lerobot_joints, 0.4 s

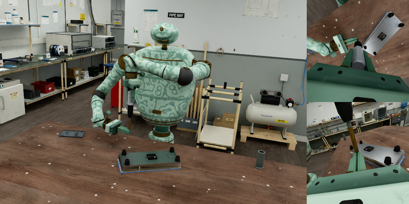R joints 9 41 -33 99 145 -58 94, 372 -100 886, 16 98 -8, 99 -16 0, 2. L joints 97 -3 -80 91 134 -124 100, 374 -90 1078, 0 0 -100, 63 78 0, 29. Torso joints 350. Base. Camera 1757 454 1515, -92 -27 -29, -30 95 5
{"right_j1.pos": 8.5, "right_j2.pos": 40.8, "right_j3.pos": -32.9, "right_j4.pos": 99.1, "right_j5.pos": 144.9, "right_j6.pos": -58.4, "right_j7.pos": 94.1, "right_grip.pos": 2, "left_j1.pos": 96.8, "left_j2.pos": -3.4, "left_j3.pos": -80.2, "left_j4.pos": 91.4, "left_j5.pos": 134.4, "left_j6.pos": -124.4, "left_j7.pos": 99.7, "left_grip.pos": 27, "t1.pos": 349.5, "forward.pos": 0.0, "left.pos": 0.0, "turn_left.pos": 0.0}

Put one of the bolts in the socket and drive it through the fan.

{"right_j1.pos": 8.5, "right_j2.pos": 40.7, "right_j3.pos": -32.8, "right_j4.pos": 99.1, "right_j5.pos": 145.2, "right_j6.pos": -58.6, "right_j7.pos": 94.0, "right_grip.pos": 0, "left_j1.pos": 96.5, "left_j2.pos": -3.4, "left_j3.pos": -80.2, "left_j4.pos": 91.6, "left_j5.pos": 134.0, "left_j6.pos": -124.3, "left_j7.pos": 99.6, "left_grip.pos": 17, "t1.pos": 349.6, "forward.pos": 0.0, "left.pos": 0.3, "turn_left.pos": 0.0}
